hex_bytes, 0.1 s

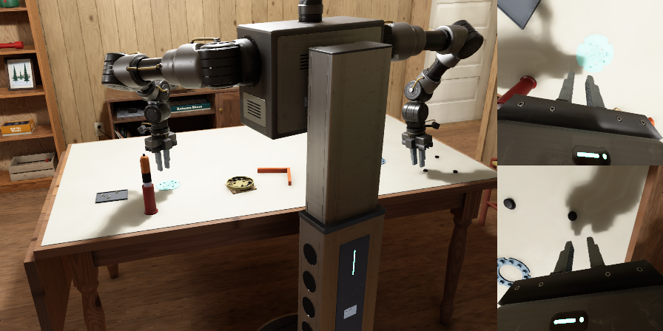R 644 701 1634, 17 99 -1, 47 -9 -88, 26. L -334 651 1547, 0 100 0, 67 0 74, 22. Base. Camera 1509, -1 39 92, 100 3 0

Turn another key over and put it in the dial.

8747E08237CE8BC92EC30800800800800800800CDA800800800
